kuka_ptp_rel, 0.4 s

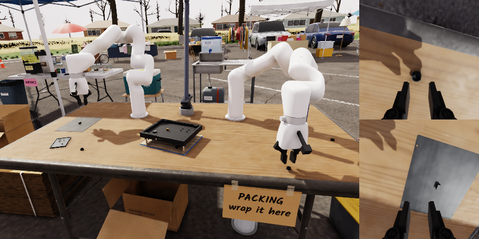R joints -8 -26 -46 146 -23 56 -52, 258 -614 162, -1 0 -100, 27 -96 -1, 26. L joints 114 -61 -113 93 -60 68 -150, 624 508 56, 0 0 -100, 25 -97 0, 28. Camera 1441 247 524, -91 -19 -36, -19 98 -5

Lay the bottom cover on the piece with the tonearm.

R: PTP_REL {A1 5.56, A2 20.39, A3 -13.31, A4 -2.25, A5 16.51, A6 -15.36, A7 -6.49}
L: PTP_REL {A1 -0.02, A2 -0.02, A3 0.03, A4 -0.09, A5 0.01, A6 0.07, A7 -0.08}
